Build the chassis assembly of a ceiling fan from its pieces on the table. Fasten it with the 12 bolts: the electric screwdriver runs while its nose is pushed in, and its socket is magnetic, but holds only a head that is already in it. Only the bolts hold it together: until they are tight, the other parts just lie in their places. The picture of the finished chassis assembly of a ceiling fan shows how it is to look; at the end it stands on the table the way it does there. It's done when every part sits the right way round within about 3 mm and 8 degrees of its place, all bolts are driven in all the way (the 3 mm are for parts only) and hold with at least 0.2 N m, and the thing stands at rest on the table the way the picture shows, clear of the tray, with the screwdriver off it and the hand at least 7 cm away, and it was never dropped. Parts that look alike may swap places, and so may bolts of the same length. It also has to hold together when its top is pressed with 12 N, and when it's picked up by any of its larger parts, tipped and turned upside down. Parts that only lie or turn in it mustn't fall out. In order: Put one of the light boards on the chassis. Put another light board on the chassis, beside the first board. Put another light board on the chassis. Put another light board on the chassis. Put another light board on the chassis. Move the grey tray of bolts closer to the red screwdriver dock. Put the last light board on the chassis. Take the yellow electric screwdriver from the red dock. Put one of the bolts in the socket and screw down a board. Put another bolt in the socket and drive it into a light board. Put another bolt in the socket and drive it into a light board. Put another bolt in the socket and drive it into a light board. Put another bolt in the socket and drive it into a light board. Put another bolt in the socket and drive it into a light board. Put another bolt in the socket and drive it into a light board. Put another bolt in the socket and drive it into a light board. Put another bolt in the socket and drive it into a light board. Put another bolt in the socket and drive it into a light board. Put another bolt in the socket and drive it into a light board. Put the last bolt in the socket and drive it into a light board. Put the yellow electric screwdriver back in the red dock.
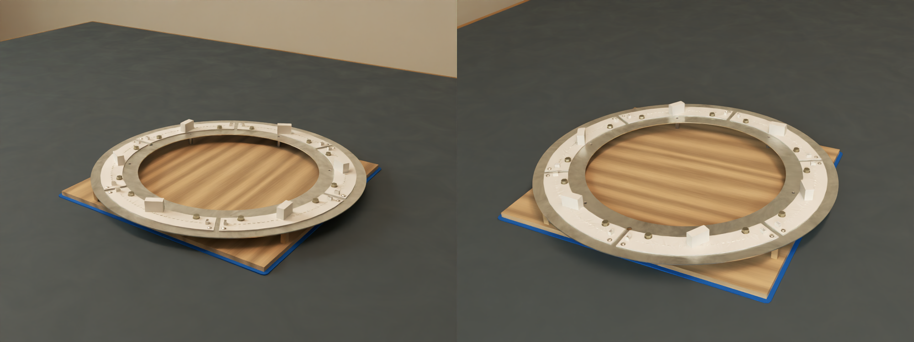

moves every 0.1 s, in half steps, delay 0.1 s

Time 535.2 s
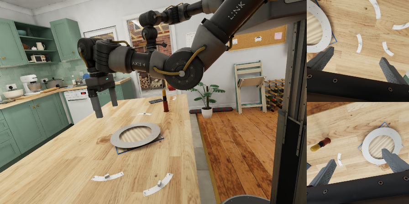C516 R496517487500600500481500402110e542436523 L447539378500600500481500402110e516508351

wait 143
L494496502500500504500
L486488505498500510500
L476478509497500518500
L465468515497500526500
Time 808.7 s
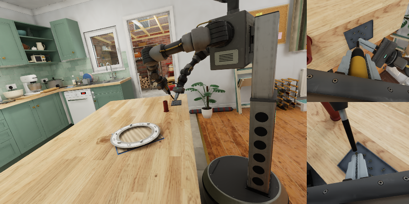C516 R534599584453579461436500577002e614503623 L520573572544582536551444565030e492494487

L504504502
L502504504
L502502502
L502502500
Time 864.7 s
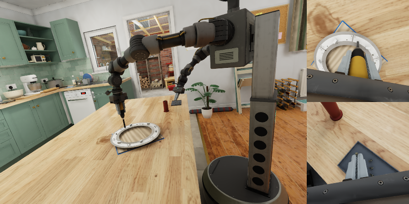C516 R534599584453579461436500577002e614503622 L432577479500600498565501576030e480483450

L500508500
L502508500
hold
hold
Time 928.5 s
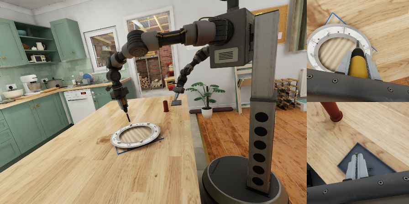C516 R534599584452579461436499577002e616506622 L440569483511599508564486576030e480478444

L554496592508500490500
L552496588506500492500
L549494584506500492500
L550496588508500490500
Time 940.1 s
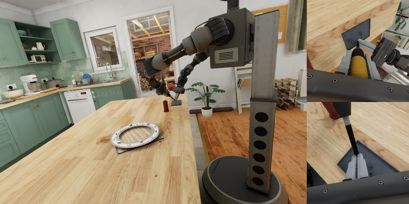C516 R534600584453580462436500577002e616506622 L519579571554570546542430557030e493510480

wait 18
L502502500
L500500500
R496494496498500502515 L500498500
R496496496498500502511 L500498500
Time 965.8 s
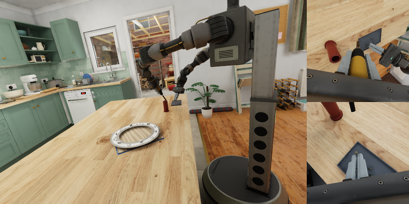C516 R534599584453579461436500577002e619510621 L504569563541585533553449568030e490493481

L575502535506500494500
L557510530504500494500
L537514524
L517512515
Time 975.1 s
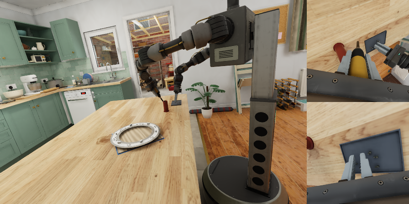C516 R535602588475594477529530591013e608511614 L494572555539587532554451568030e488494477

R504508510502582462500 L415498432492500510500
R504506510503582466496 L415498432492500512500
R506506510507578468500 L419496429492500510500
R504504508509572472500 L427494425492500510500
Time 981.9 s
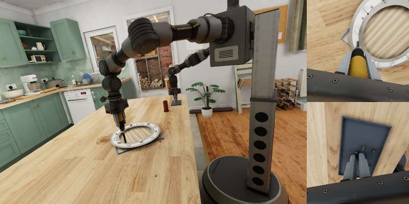C516 R536607591501600495598500522008e591514597 L442575426501600500565499576030e490477400

R500502500
R502500500500500500503 L502500500
R502500500500500500503
R500500500500500500497
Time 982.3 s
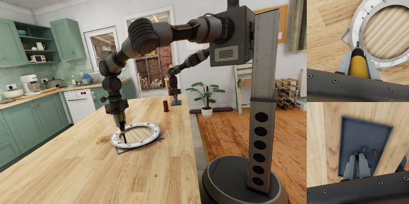C516 R536608591501600495598500522010e591514596 L442575426501600500565500576030e490477400

R500500500500498500500
R500500500500496500500 L500496500
R500500502500494500500
R500500504500490500500 L502498502
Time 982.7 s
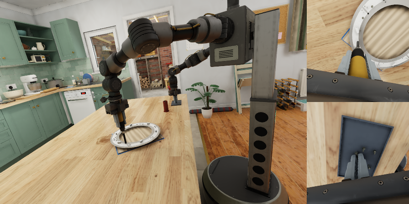C516 R536608591501600495597500523004e590514596 L442575426501600500565499576030e490477400

R500500504500490500500
R500500504500492500500
hold
hold
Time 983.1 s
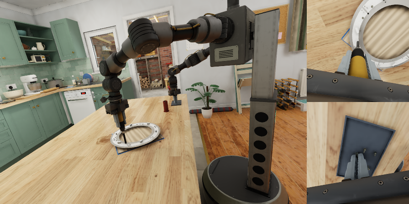C516 R536608591502600495595500530004e590514595 L442575426501600500565500576030e490477400

R502500500500500500495
hold
hold
hold
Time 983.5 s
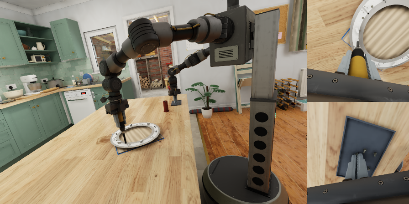C516 R536608591502600495595500530002e590514595 L442576426501600500565500576030e490477400

hold
hold
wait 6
R500494500 L502500500
R500486500500498502500 L502504500
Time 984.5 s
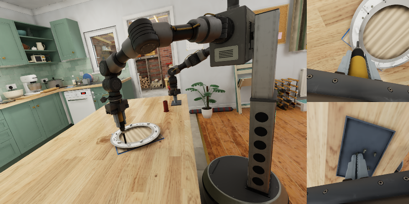C516 R536608591502600495595499530002e590514595 L442576426501600500565500576030e490477400

R500480498498484506500 L502506500
R500480496494466512500 L502506500
R496484494491444520500 L500506500
R494490492489426528500
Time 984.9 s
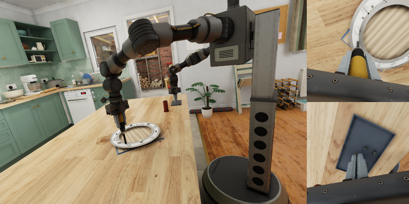C516 R536604591497600492588507547002e593512600 L442576426500600500565500576030e489478400

R497492488491418534500
R497494488494414538500 L502506498
R497494488500414542500
R497492486502416544500
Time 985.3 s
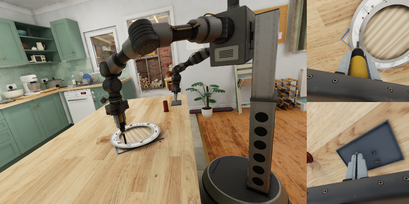C516 R535602588480596480540526588002e603511610 L442577426500600500565500576030e489478401

R497492486506416548500 L500506498
R497492488510418550500 L500508500
R496492490514424551500
R496492490516430551500
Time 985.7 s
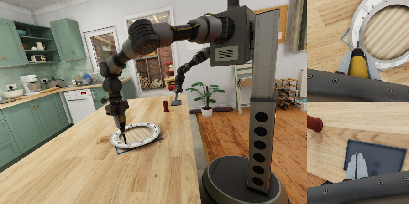C516 R534600586463587468472522593002e613510618 L442577426500600500565500576030e489478401

R498494492514446543500
R498496494511464528500
R498498498505480516500 L502506498
hold
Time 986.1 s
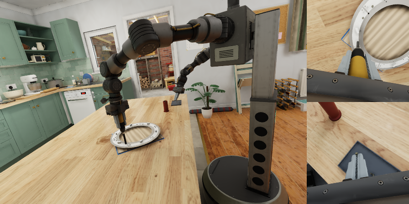C516 R534599584453579461437501578002e619511621 L442577426500600500565500576030e489478401

hold
R500500500 L500506500
hold
hold
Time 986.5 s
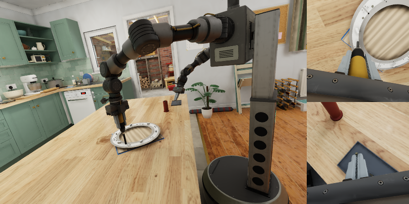C516 R534599584452579461436500577002e620511621 L442577426500600500565500576030e489478401

hold
L500506498
hold
hold
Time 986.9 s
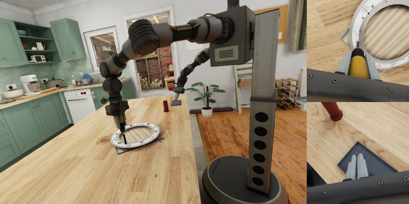C516 R534599584452579461436500577002e620511621 L442577426501600500565500576030e489478401

hold
L500508498
hold
hold
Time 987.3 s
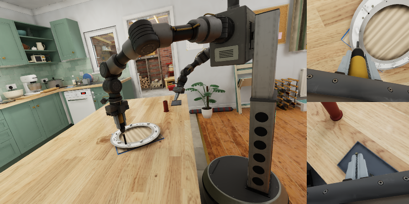C516 R534599584452579461436500577002e620511621 L442577426501600500565499576030e489478401

L502508500
hold
hold
L500508498
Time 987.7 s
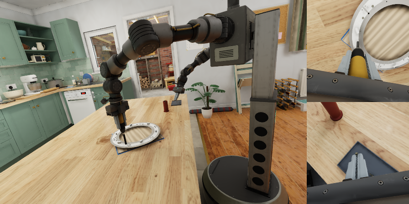C516 R534599584452579461436500577002e620511621 L442578426500600500564500577030e489479401

hold
hold
hold
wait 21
L500502500
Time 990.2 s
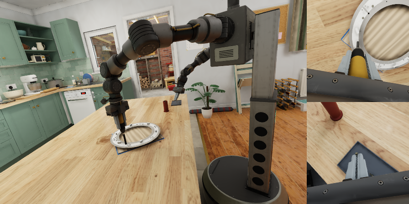C516 R534599584452579461436500577002e620511621 L442578426500600500565500576030e489479401

L500494500
L500482504
L500470512
L499460534502500498500
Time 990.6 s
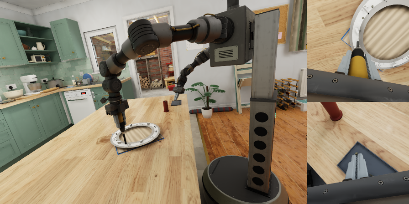C516 R534599584453579461436500577002e620511621 L442575427501600500565500576030e489478401

L502464556502500496500
L499476582504500494500
R500502500 L498490596506500492500
L502498602506500492500
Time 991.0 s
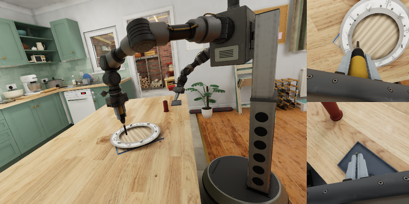C516 R534599584452579461436500577002e620511621 L442569441504600503564495576030e487475407

L506498604506500492500
L508496608506500492500
L507496614506500494500
L507494610506500494500
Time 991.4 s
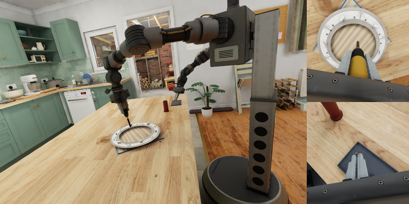C516 R534599584452579461436500577002e620511621 L443569464510599507564488576030e482477423

L510492608506500492500
L516492605506500492500
L524494605506500494500
L530494603508500494500
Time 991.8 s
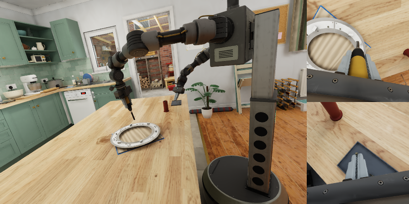C516 R534599584453579461436500577002e620511621 L446568490516598512563480575030e480479445

L536496602508500492500
L540498600508500490500
L542500598508500490500
L550500592508500490500
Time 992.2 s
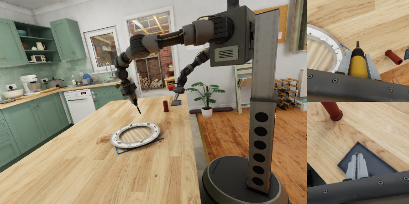C516 R534599584452579461436500577002e620511621 L453568510522596517562473574030e481481456

L560498589508500490500
L563494583510500490500
L565494581510500488500
L567494577508500488500
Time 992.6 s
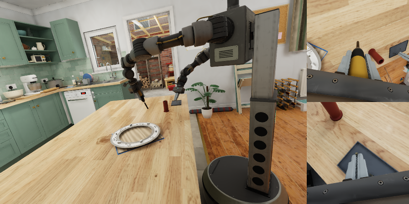C516 R534599584452579461436500577002e620511621 L466568529529593524559463572030e483483466

L571492575508500490500
L579496573508500492500
L585500572506500492500
L583500570506500492500
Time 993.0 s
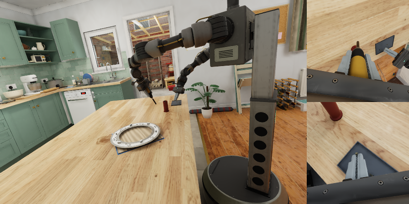C516 R534599584452579461436500577002e620511621 L485568548536589529556455569030e486488474

L579502567506500492500
L581502563506500492500
L588500560508500492500
L588498556508500492500
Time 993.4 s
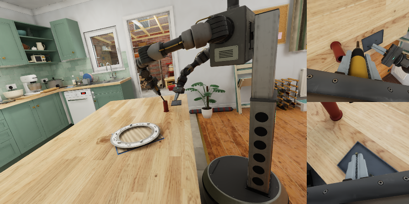C516 R534599584452579461436500577002e620511621 L500568560540586533554449567030e489492479

L584500552506500492500
L570508543504500494500
L549516530
L527518517502500498500
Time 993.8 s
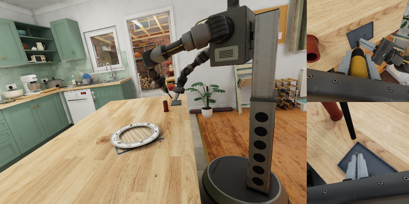C516 R534599584452579461436500577002e620511621 L517570571544582536551444565030e493498485

L514514507
L504506500
hold
R502498500
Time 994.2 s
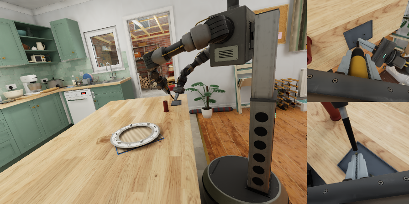C516 R534599584452579461436500577002e620511621 L519572572544582536551444565030e495500487

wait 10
R500500500
hold
hold
hold
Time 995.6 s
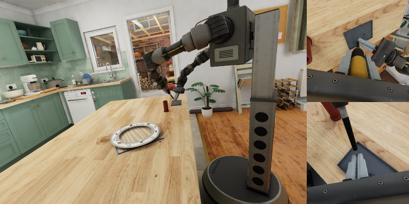C516 R534599584452579461436500577002e620511621 L519572572544582536551444565030e495500487

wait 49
L502500500
L504502502
L508506502
L508508502
L506506502
